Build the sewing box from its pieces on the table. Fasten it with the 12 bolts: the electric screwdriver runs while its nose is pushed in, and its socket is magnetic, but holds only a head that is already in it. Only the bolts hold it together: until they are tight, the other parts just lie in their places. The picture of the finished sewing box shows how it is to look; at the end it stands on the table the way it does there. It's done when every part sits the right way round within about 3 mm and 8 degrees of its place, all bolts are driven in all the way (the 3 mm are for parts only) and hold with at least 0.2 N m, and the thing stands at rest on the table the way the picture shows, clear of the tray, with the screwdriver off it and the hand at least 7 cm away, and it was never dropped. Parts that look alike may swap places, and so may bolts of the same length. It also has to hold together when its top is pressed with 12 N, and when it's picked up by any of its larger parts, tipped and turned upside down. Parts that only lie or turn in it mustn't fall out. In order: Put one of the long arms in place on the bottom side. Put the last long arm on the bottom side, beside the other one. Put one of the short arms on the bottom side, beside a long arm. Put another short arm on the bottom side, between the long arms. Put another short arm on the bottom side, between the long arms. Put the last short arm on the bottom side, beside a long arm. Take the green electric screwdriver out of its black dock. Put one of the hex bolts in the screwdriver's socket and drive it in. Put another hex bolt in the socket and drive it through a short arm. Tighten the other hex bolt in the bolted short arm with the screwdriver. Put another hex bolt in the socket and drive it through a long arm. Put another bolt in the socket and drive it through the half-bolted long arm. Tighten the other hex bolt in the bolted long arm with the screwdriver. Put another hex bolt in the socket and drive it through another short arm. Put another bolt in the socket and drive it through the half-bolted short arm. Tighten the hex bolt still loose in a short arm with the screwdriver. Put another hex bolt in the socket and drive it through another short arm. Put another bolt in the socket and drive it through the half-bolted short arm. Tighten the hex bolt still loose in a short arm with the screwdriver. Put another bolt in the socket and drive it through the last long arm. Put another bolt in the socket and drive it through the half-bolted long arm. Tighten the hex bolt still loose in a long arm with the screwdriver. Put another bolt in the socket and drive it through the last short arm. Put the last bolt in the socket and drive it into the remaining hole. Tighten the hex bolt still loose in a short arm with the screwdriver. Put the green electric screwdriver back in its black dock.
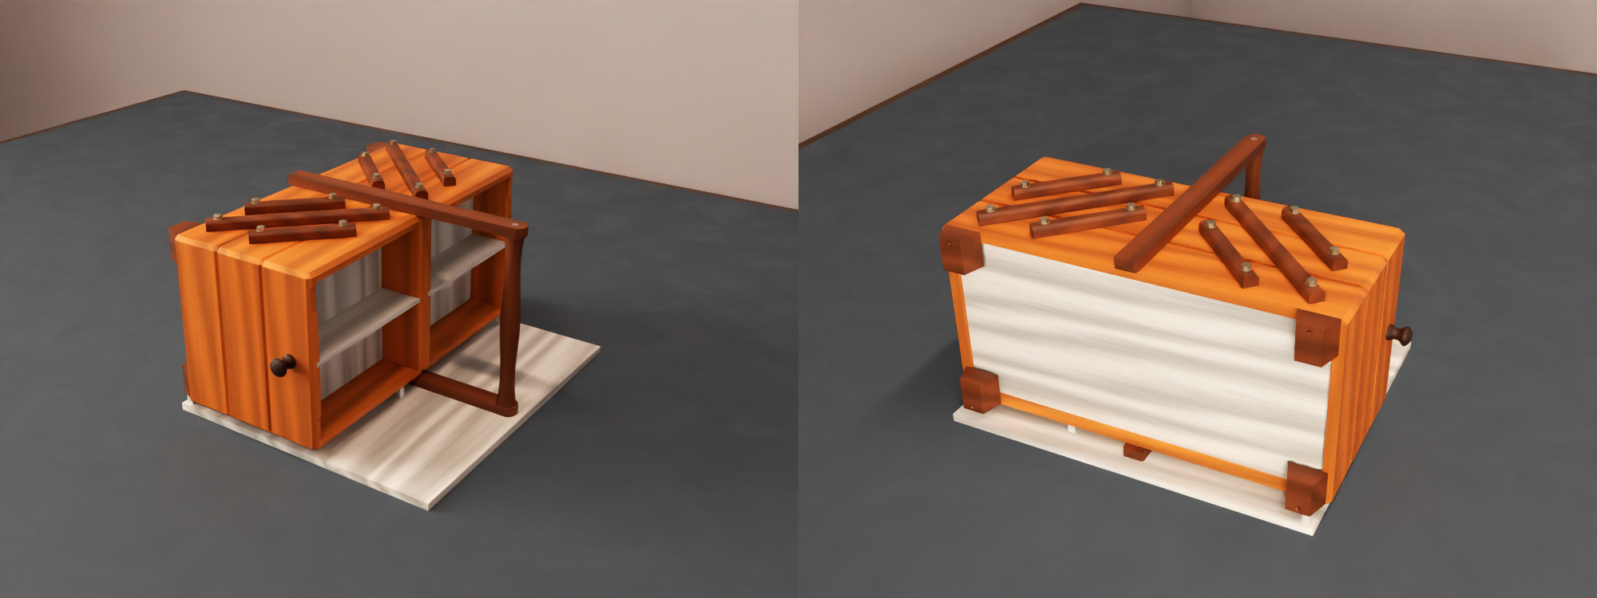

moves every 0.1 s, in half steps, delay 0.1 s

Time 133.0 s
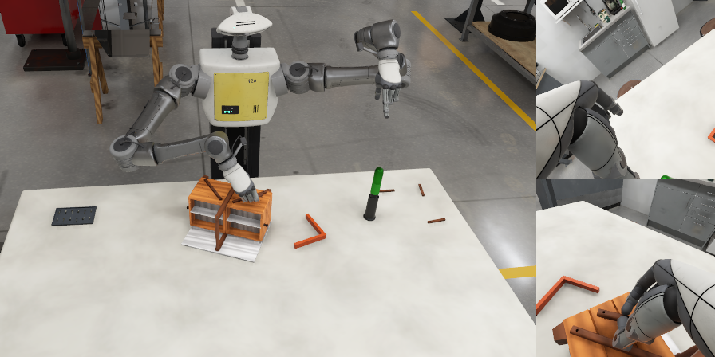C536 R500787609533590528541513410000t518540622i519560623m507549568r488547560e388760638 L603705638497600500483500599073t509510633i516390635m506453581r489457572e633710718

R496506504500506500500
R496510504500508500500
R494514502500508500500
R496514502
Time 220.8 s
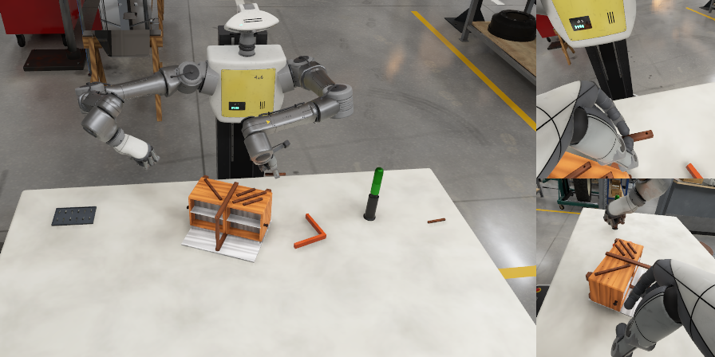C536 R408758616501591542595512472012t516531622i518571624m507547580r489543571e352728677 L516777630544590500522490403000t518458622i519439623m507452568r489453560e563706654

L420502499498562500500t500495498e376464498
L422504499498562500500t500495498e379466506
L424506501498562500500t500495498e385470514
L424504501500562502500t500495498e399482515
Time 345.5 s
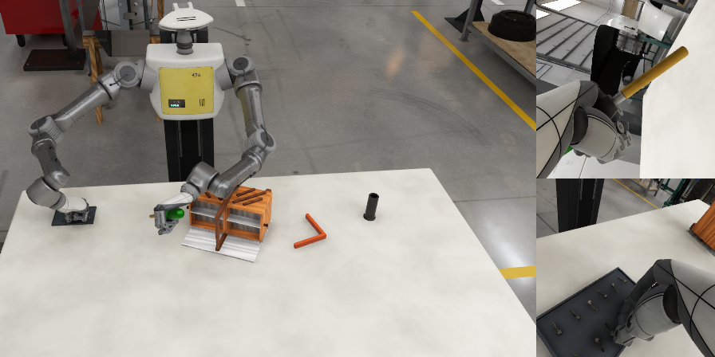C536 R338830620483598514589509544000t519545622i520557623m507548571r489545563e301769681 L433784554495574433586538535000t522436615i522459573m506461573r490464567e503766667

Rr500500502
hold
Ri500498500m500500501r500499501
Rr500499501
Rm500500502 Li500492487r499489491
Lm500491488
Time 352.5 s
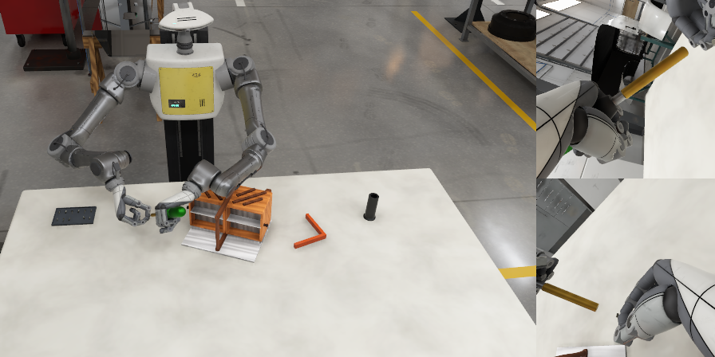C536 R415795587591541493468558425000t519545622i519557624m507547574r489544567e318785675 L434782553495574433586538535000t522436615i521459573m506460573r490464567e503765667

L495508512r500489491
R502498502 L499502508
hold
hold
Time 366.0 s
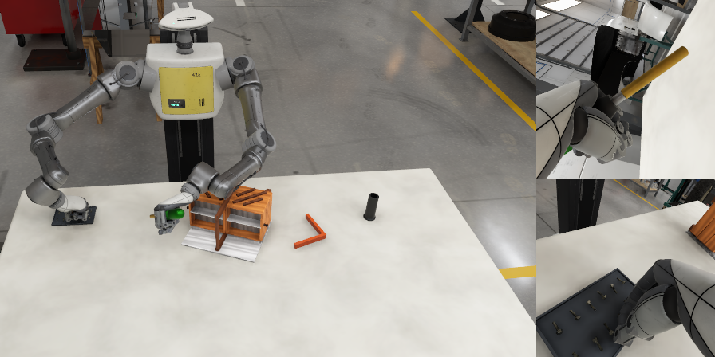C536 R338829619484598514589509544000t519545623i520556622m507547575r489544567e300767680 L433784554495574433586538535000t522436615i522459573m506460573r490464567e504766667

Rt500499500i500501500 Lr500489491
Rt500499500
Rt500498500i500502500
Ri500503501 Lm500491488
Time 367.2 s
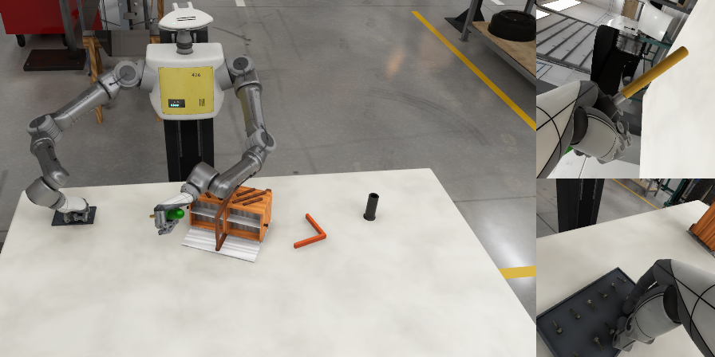C536 R338830620483598514589509544000t518540623i519562624m507546577r489543570e300767680 L433784554495574433586538535000t522436615i522459573m506460573r490464567e504766667

Rm500500502r500500502 Lr498489492
Rm500500502
Rm500500502
Rm500501502
hold
R502496502 Lm500491487
R502490500
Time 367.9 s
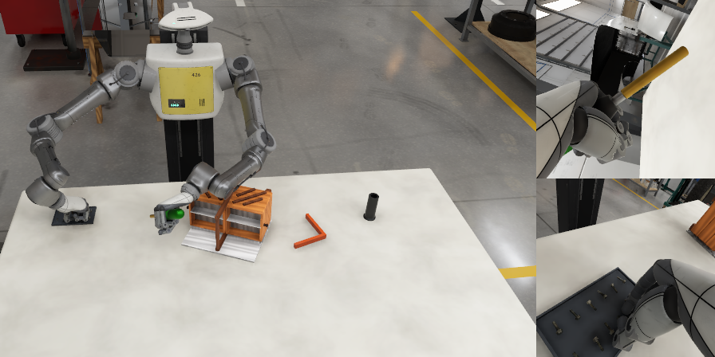C536 R338829620483598514589509544000t518540622i519562624m507547580r489543571e300767680 L433784554495574433586538535000t522436615i521459573m506460574r490464568e504766667

R502482498t500498500i500501500 Lr499489491
R501478486i500502500
R500476474e518480469
R499480478
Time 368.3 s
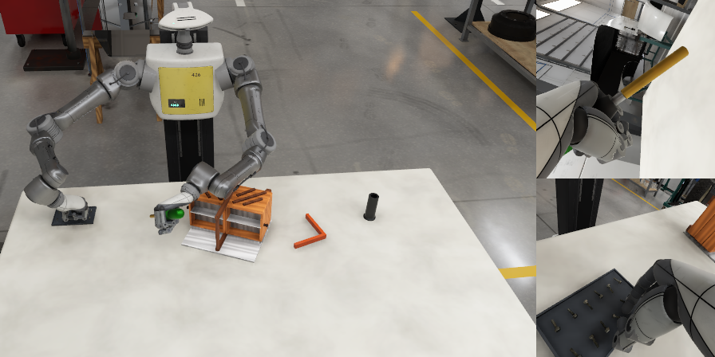C536 R338826616483598514589509544001t518538622i519563624m507547580r489543571e302764677 L433784554495574433586538535000t522436615i521459573m506460573r490464568e504766667

R499486488e511480481
R500494496
Li501492487
R502498502
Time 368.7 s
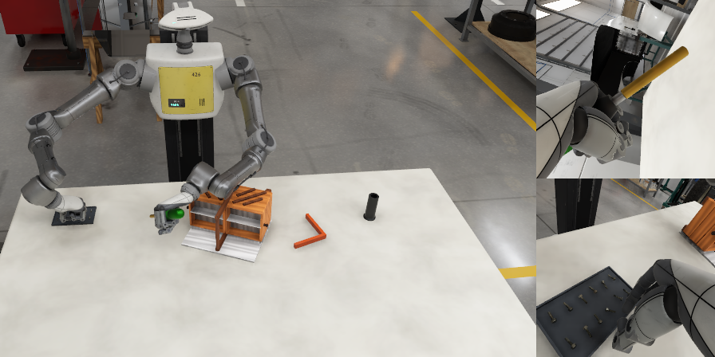C536 R338824614483598514589509544001t518538622i519564624m507547580r489543571e302761675 L433784554495574433586538535000t522436615i522459573m506460573r490464568e504765668

hold
Lr500489491
hold
hold
Lm499491488
hold
Lr499489491
hold
hold
hold
Lm500491488
Lr498489491
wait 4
Lm501491488
hold
Lr499489491
hold
hold
hold
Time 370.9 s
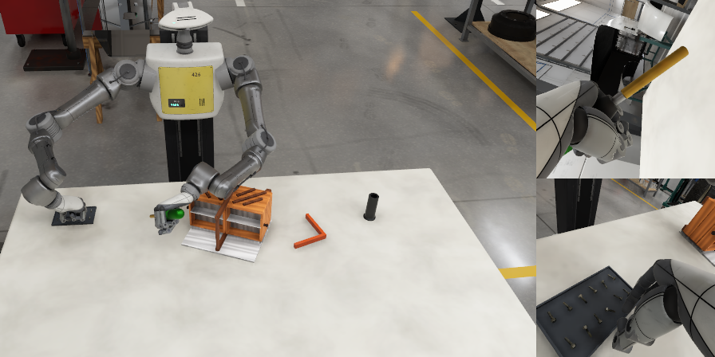C536 R338824614483598514589509544001t518538622i519564624m507547580r489543571e302761675 L433784554495574433586538535000t522436615i522459573m506461573r490464567e504765668

hold
hold
hold
Lm500492487
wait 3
Lr500489491
hold
Li500492487
Lr499489491
hold
Lm499491488
hold
R502498506500496500500i500499500
R501500510500488500500t500502500i500497499m500500498r500500499
R501504518500478500500m500500497r500500497e505496492 Lm500491488
R502510526500464502500m500500497e501482490
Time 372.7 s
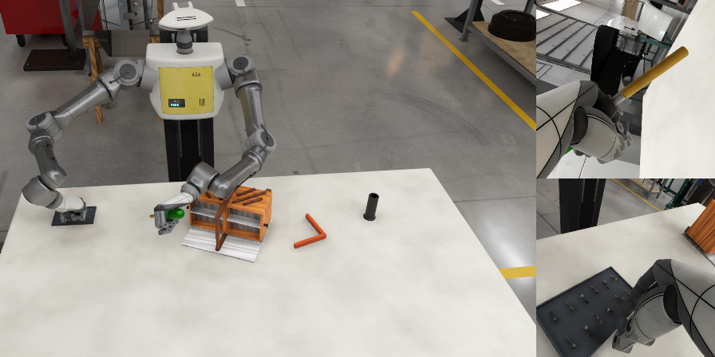C536 R338825616482598513585509552000t518539622i519561623m507547579r489543570e302761675 L433784554495574433586538535000t522436615i521459573m505460573r490464567e504766667

R502512528500462502500i500500501m500500502r500500501e503478488
R501512520500472500500m500500502
R499510510500486500500e509494491 Lr498489491
R502508506m500500501r500500501
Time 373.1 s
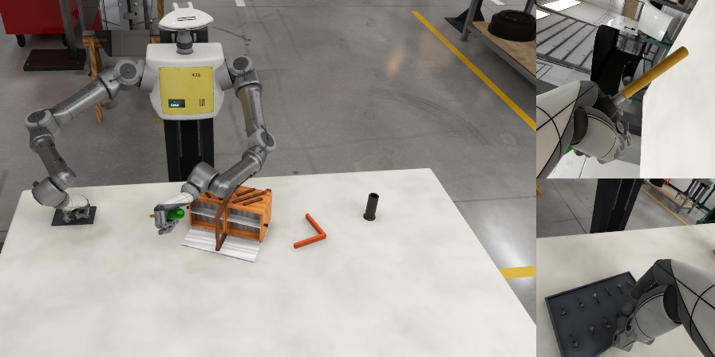C536 R338829620479598508572509569000t518540622i519562624m507547579r489543571e302757674 L433784554495574433586538535000t522436615i521459573m506460573r490464567e504766668

hold
R502500504 Lm501491488
Li501492487
hold
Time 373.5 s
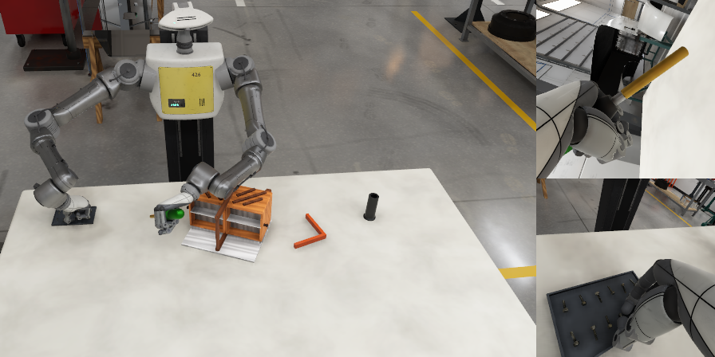C536 R338829620479597508572509569000t518540622i519562624m507547580r489543571e302757674 L433784554495574433586538535000t522436615i522459573m506460573r490464567e504765668

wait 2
R502498502i500500499 Lr499489492
hold
R502498502
Lm500491488
R502500502
Rt500502500i500498500 Lr500489491
Rt501504500i500496500
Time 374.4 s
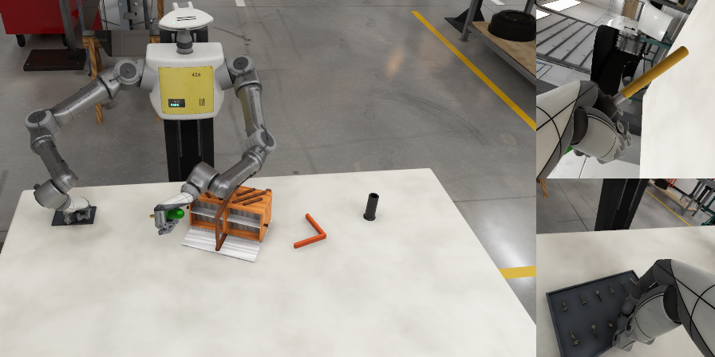C536 R338830620479597508572509569000t518540622i519561623m507547580r489543571e302758674 L433784554495574433586538535000t522436615i522459573m506460574r490464568e504765668

Rt501505500
Rt501505500i501496500
Rt500501500i500499500
R500498504t500503498i500496498m500500498r500500498 Lr499489491
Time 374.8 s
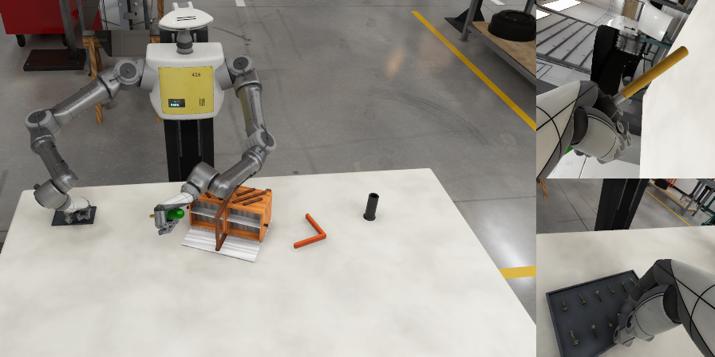C536 R338830620479597508572509569000t519545622i520558624m507547580r489543571e302758674 L433784554495574433586538535000t522436615i522459573m506460574r490464568e504765668

R500500504t500503498m500500496r500500497
Rt501504499i501496499r500500497
R502498502m500500497r500500497
Rm500500497r500500497 Lr498489491
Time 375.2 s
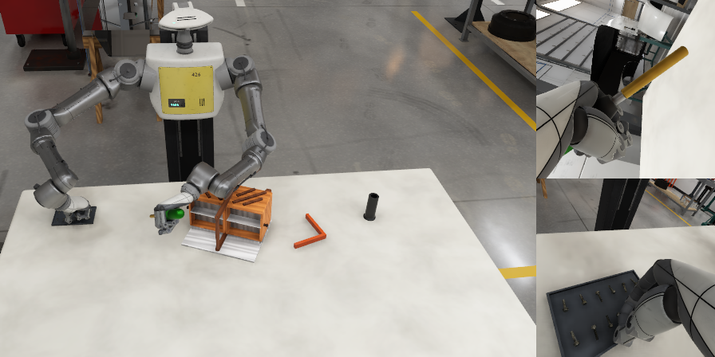C536 R338830620479597508572509569000t519545622i520557624m507547576r489543567e302758674 L433784554495574433586538535000t522436615i522459573m506460574r490464568e504765668

Rm500500497r500500497
Rm500500497r500501497e512542503
Rt500503499i500498499
Rr500501499
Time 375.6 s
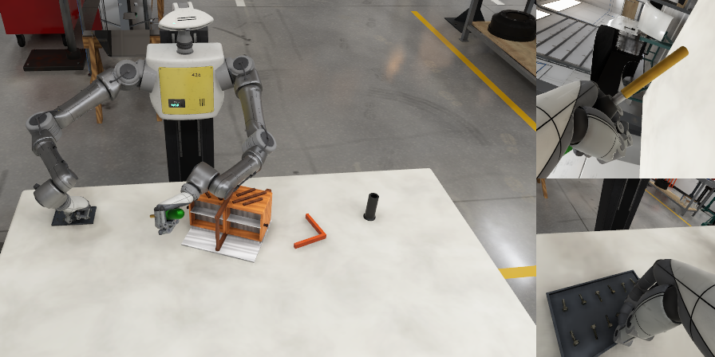C536 R338830620480598508572509569000t519545622i520557624m507547573r489544564e303762675 L433784554495574433586538535000t522436615i522459573m506460574r490464567e504766667

Lm499491488
Rt500502499m500500501r500500501
Ri500499499
Rr500500502
Rm499500501 Lm500491488r499489491
hold
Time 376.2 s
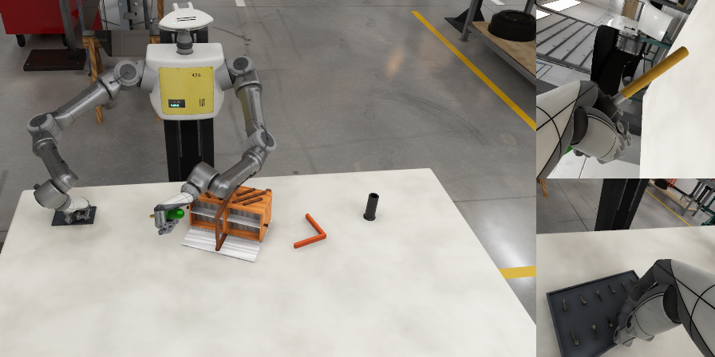C536 R338830620479597508572509569000t519545622i520557623m507547574r489545566e303763675 L433784554495574433586538535000t522436615i522459573m505460574r490464567e504766667

hold
Rm500500501
R502494502e505490492
R506488500500504500500
R512480499500512502500e503480488 Lm501491488r500489491
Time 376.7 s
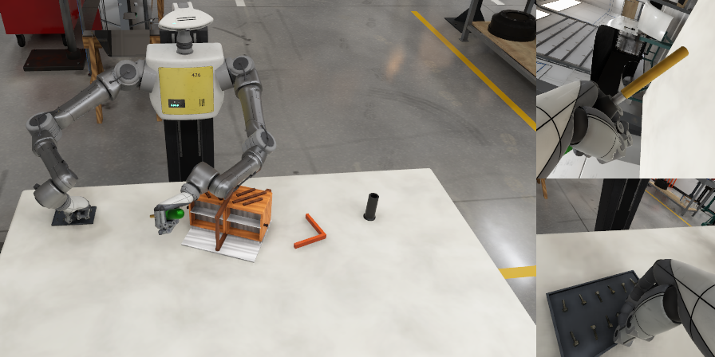C536 R339829620479597509574509567000t519545622i520557623m507547574r489545566e302761675 L433784554495574433586538535000t522436615i522459573m506460574r490464567e504766667

R527476492501528508500
R539472487503544514500
R549474481505556516500
R551476479507560516500
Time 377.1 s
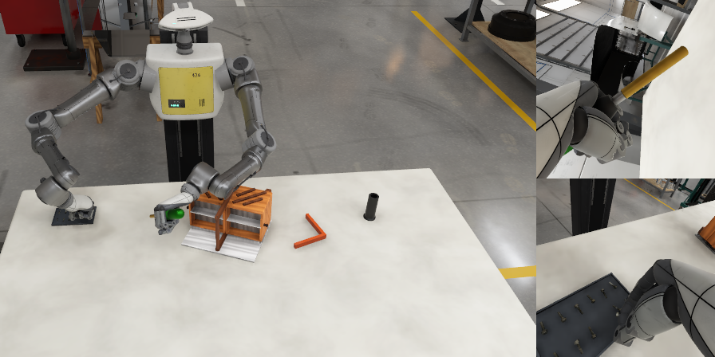C536 R345824617474595519589516543000t519545622i520557623m507547574r489545566e304758672 L433784554495574433586538535000t522436615i522459573m506460574r490464567e504766667

R551478479509560515500 Lr499489491
R551480479511562513500
R549482479511562513500
R545484481513562511500 Lm500491488
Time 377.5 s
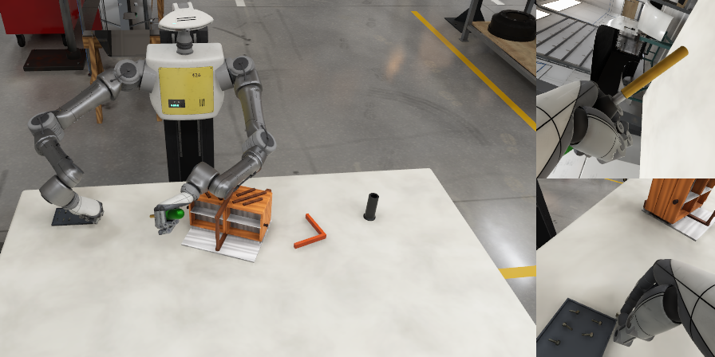C536 R357820612479589541597525496000t519545622i520557623m507547574r489545566e308757668 L433784554495574433586538535000t522436615i522459573m506460574r490464567e504766667

R545486481513562509500r500500501 Lr498489491
R545486481516560507500
R545484481516560505500
R545486481516562505500
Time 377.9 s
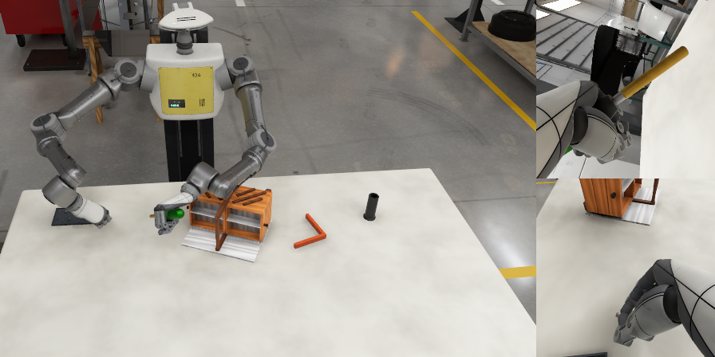C536 R367817608497581558584534457000t519545622i520557623m507547574r489545567e310758667 L433784554495574433586538535000t522436615i522459573m506460573r490464567e504766667

R543486483518562501500i500499500
R543486485518562499500
R543486487516562497500
R545484487514562495500 Lm499491488
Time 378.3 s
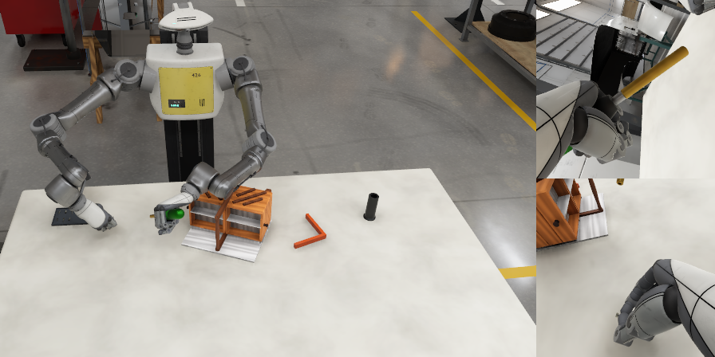C536 R376814605523573564561541432000t519545622i520557624m507547575r489545567e309758668 L433784554495574433586538535000t522436615i522459573m506460573r490464567e504766667

R545486489514562493500 Li500492487r499489491
R543488489515562491500i500498499 L502492504
R543488489515562487500 L502486504
R543488489513562487500 L502480504
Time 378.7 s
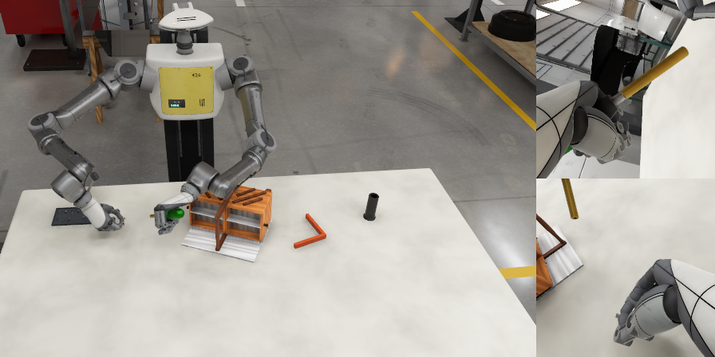C536 R388811602555563555528548417000t519545622i519557624m507547575r489545567e305759672 L433783554495574433586538535000t522436615i521459573m505460574r490464567e504765667

R545488491511562487500e483504519 L502478504m500491488
R545488491509564485500 L504476504
R545486491507564482500 L508468497
R545488493505562482500 L515462485
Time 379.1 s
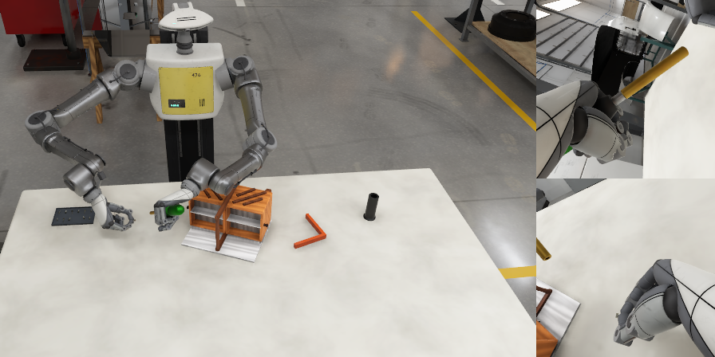C536 R400808597583551522489554417000t519545622i519557623m507547575r489545567e301761676 L435778552495574433586538535000t522436615i521459573m505460574r490464567e504762666

R544490495503558482500 L524456474m501491488
R544490497501552482500 L530456466
R532492498499536488500 L524466474
R518494501499520492500 L513480489i501492487
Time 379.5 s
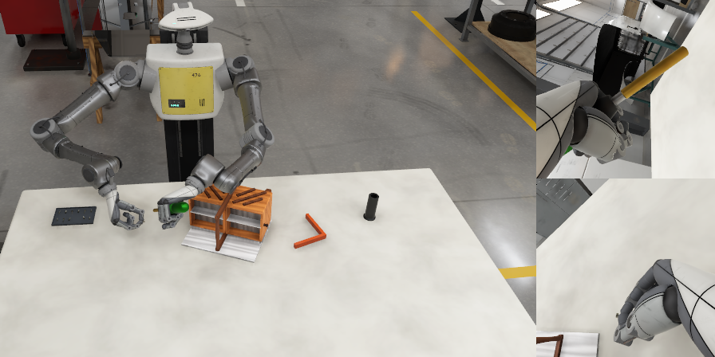C536 R408806594590542496470558424000t519545622i519557623m507547575r489545567e304773679 L439771546494574433586538535000t522436615i521459573m506460574r490464567e500756664

R508496503498510496500 L506490498r500489491
hold
R502498502500500500500
L502494506
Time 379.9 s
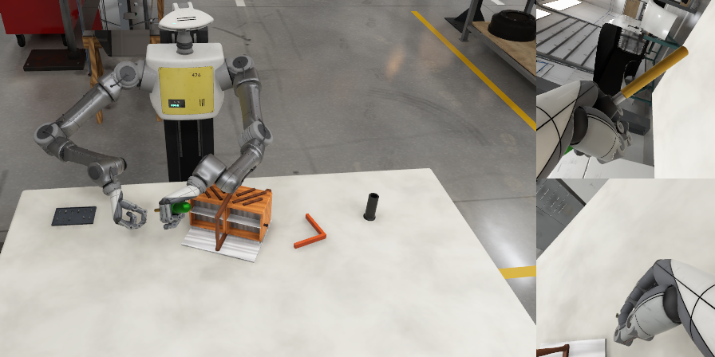C536 R409805594591541492468558425000t519545622i519557623m507547575r489545567e305776680 L440770545495574433586538535000t522436615i522459573m506460574r490464567e500755664

hold
Lr499489491
hold
Lm500491488
hold
Lr498489491
hold
hold
hold
Lm499491488
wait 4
Lm500491488
hold
hold
Lr499489492
hold
Lm501491488
hold
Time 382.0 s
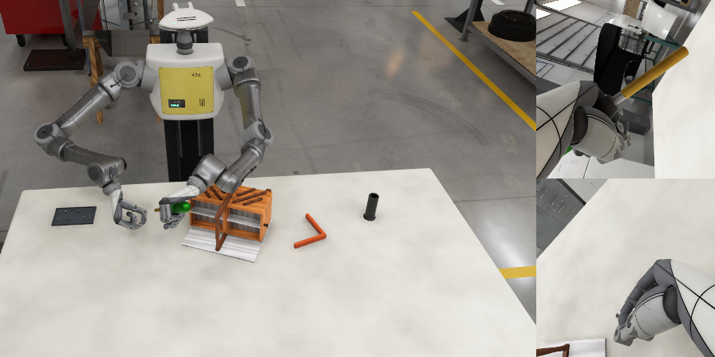C536 R409805594591541493468558425000t519545622i519557623m507547575r489545567e305776680 L440770545495574433586538535000t522436615i522459573m506460574r490464568e500755664

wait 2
R504494500 L499500508500502500500r500489491
R506486496 L495506512
R515472489 L491518517
R521460481 L488528523
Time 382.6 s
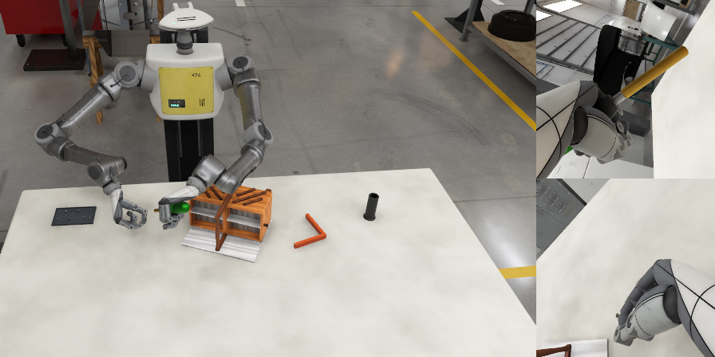C536 R411801592591541493468558425000t519545622i519557623m507547575r489545567e306775678 L438774548494574433586538534000t522436615i522459573m506460574r491464568e501757664

R524456477t500501500 L486532525r499489491
R519458479 L484532525
R515468485 L484532525m500491488
R509480493 L486530525502500498500
